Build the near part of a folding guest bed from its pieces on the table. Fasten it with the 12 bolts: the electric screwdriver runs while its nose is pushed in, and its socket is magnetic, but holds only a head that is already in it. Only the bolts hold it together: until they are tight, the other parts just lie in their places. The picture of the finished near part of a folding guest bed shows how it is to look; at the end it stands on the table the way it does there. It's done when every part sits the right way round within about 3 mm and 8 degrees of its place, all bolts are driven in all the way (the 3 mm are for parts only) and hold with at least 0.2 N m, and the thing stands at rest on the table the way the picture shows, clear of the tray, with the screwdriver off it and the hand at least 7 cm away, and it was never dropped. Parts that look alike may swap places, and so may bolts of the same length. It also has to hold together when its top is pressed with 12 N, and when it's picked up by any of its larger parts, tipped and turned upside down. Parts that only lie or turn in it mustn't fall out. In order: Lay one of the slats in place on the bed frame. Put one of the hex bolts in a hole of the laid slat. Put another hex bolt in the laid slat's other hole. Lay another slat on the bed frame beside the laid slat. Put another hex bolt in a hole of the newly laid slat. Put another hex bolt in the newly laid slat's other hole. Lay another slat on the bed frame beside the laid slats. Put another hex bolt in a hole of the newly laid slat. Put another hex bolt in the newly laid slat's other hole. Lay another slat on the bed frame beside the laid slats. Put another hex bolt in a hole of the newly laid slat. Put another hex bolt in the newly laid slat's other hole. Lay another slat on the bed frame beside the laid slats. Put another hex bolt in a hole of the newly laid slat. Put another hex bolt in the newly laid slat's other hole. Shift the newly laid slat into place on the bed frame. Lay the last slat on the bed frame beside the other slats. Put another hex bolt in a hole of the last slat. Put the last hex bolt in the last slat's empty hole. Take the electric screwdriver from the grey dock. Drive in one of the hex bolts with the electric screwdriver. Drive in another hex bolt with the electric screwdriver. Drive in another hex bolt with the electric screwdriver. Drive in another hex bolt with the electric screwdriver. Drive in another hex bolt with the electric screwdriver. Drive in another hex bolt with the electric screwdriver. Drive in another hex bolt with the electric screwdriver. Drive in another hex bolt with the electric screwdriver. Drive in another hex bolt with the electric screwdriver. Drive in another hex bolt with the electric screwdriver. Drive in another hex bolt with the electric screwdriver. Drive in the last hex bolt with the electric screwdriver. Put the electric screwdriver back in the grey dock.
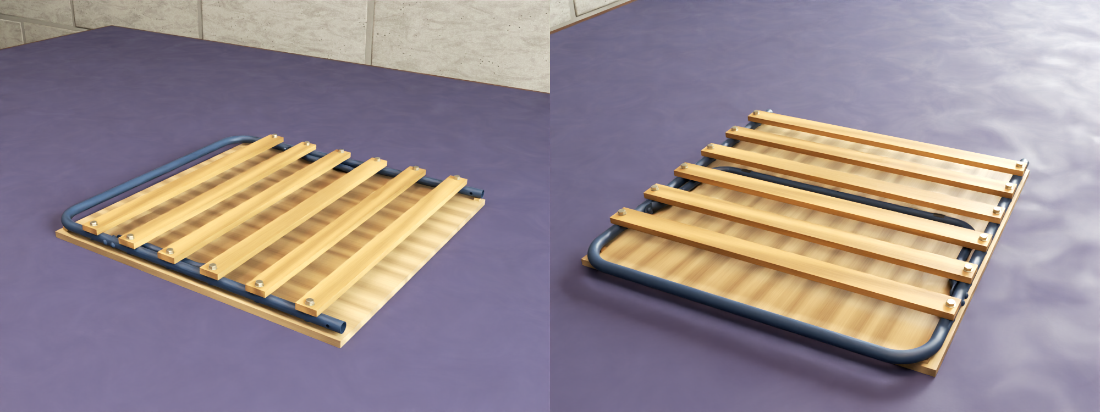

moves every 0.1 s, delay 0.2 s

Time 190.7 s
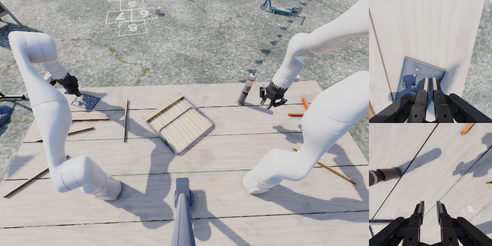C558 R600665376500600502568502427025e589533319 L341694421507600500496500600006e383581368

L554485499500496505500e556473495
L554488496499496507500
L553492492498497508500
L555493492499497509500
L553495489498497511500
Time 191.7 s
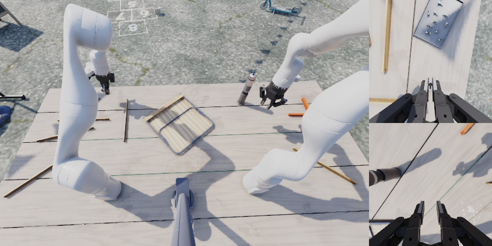C558 R600665376500600502568502427025e589533319 L394684412475597496484500599006e445563356

L550501474496498520500
L549501473495498522500
L546502471494498523500
L544503470494499524500
L543504468494499525500
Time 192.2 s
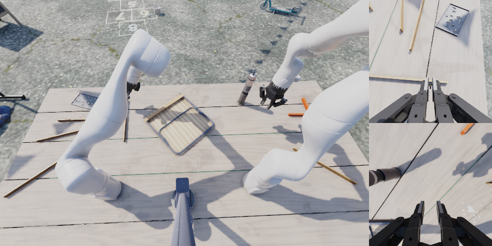C558 R600665376500600502568502427025e589533319 L419684399443582488481501598006e482577342

L542506466494499526500
L541508466494499526500
L539511467493499525500
L531514473494499522500
L522516479495499517500
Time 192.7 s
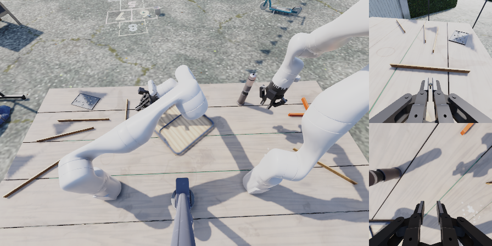C558 R600665376500600502568502427025e589533319 L441687382414548482479500598006e507607328

L511516487497499510500
L504513494498499505500
L500508499
hold
hold
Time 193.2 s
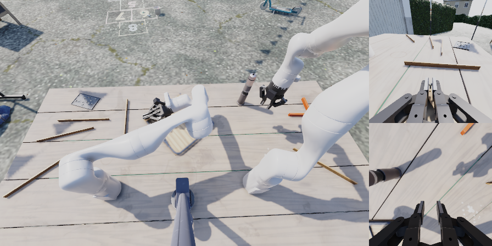C558 R600665376500600502568502427025e589533319 L446693376407532480479501598006e511624326

L500501500
hold
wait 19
L500501500
L502503500
L503506500
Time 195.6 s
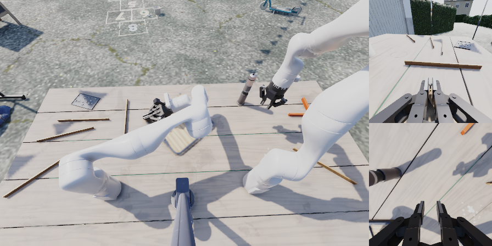C558 R600665376500600502568502427025e589533319 L446694376408532479478501598006e511624326

L500506500
L497504500
L498503500
L500503500
hold
